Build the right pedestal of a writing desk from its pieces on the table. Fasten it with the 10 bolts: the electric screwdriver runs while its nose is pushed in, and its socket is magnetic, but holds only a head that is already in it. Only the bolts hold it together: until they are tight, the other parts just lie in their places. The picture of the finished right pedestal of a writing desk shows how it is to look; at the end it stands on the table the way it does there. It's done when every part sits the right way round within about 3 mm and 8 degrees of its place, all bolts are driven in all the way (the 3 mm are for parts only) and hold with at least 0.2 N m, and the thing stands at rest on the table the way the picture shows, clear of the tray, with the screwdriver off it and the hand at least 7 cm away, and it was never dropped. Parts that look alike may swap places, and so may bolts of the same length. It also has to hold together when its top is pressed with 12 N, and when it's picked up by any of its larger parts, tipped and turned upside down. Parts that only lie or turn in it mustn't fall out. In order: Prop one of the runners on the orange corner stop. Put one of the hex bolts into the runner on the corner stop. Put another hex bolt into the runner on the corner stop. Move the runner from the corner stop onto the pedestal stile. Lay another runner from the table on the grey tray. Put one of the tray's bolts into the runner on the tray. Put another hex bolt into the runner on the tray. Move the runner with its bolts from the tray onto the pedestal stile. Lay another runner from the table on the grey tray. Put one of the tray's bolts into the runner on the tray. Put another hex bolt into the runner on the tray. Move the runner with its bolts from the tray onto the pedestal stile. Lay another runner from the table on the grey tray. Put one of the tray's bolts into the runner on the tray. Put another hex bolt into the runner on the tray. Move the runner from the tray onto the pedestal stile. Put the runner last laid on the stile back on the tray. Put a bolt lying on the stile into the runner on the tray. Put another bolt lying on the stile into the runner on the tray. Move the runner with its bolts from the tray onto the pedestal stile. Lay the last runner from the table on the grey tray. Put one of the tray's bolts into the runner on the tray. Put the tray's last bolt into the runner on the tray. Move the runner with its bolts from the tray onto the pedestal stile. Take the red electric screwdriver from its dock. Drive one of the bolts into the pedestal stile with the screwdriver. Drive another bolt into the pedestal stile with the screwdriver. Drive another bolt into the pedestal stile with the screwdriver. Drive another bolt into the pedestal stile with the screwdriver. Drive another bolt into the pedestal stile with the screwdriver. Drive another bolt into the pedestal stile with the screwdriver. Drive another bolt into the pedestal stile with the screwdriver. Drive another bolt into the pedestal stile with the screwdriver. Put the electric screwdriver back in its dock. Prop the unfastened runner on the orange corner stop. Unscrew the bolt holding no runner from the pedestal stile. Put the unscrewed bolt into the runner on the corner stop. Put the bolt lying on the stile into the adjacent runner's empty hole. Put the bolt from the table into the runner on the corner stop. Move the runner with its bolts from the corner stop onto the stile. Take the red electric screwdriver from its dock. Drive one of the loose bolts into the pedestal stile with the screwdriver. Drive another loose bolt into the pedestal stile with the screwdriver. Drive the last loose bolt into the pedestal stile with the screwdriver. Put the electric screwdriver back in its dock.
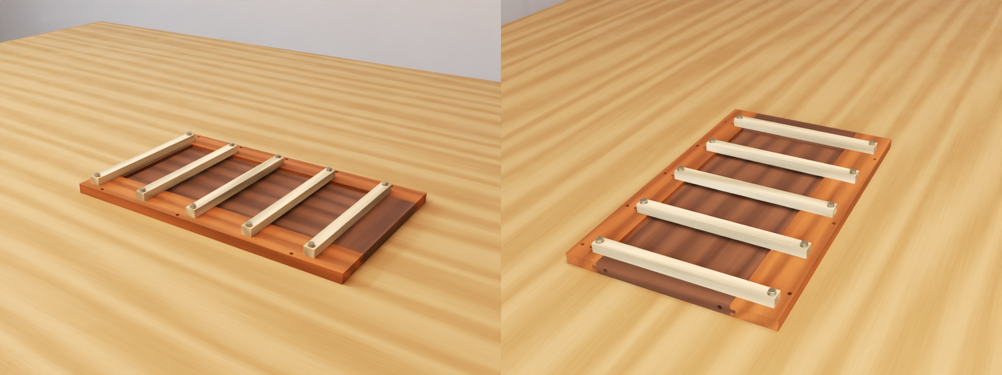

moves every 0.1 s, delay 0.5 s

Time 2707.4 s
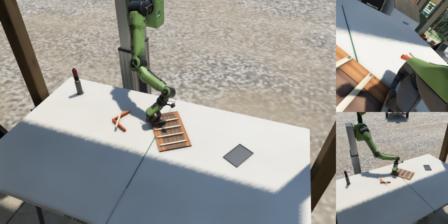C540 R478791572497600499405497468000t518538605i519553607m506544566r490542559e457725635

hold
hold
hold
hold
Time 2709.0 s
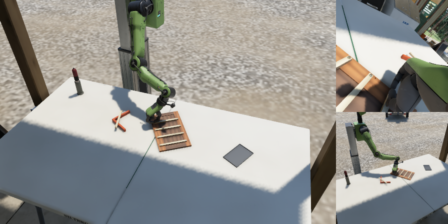C540 R478791572497600499405497468000t518538605i519553607m506544566r490542559e457725635

hold
R499500501
R499499501
hold
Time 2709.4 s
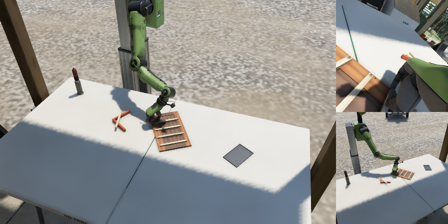C540 R478791572497600499405497468000t518538605i519553607m506544566r490542559e457725635

R500499501500500500500
R500498501
Ri501496498
R500498500
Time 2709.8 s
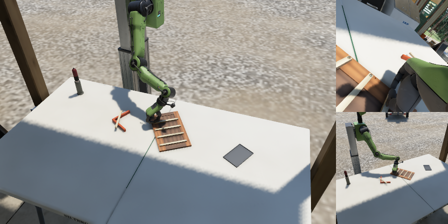C540 R478791572497600499405497468000t518537605i519553607m506544566r490542559e456725636

hold
Rt499502499
hold
Rt500503499
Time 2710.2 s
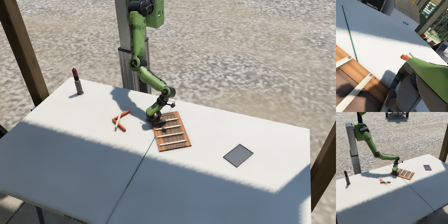C540 R478791572497600499405497468000t518537606i519553608m506544566r490542559e456725636

hold
hold
hold
hold
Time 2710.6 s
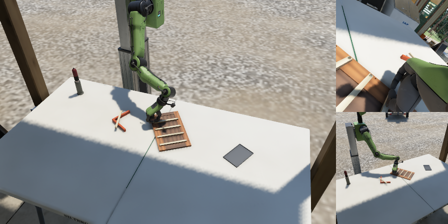C540 R478791572497600499405497468000t517537606i519553608m506544566r490542559e456725636

hold
hold
hold
hold
